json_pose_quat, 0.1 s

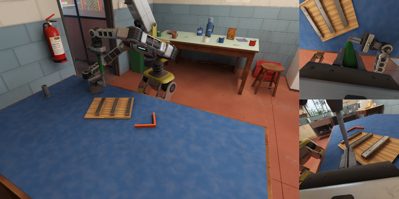R 409 -131 96, -17 97 -19, 99 17 0, 2. L 408 -121 285, 0 1 -100, 17 -99 -1, 28. Base. Camera 977 959 734, -59 -60 -55, -71 70 -1
{"right": {"position": [0.409, -0.131, 0.096], "rotation": [0.488, -0.496, -0.590, -0.410], "gripper": 0.002}, "left": {"position": [0.408, -0.121, 0.285], "rotation": [0.006, -0.997, -0.083, -0.001], "gripper": 0.028}, "base": [0.000, 0.000, 0.000]}

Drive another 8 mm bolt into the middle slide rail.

{"right": {"gripper": 0.000}, "left": {"position": [0.408, -0.122, 0.283], "rotation": [0.005, -0.996, -0.083, -0.001], "gripper": 0.000}}
